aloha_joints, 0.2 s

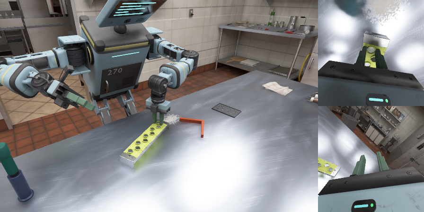R joints 117 88 -89 122 30 -12 11, 575 -356 300, 91 39 -12, 35 -57 75, 33. L joints 114 8 -94 84 84 -85 10, 504 -20 57, 0 0 -100, 92 40 0, 26. Torso joints 364. Base. Camera 1144 -490 601, -70 52 -49, 60 80 0
[1.987, 0.143, -1.636, 1.470, 1.470, -1.479, 0.176, 0.23, 2.047, 1.537, -1.547, 2.121, 0.527, -0.206, 0.187, 0.30, 0.364, 0.000, 0.000, 0.000]

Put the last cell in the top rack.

[2.000, 0.145, -1.629, 1.477, 1.476, -1.489, 0.180, 0.22, 2.050, 1.595, -1.510, 2.122, 0.777, -0.430, 0.273, 0.30, 0.358, 0.000, 0.000, 0.000]
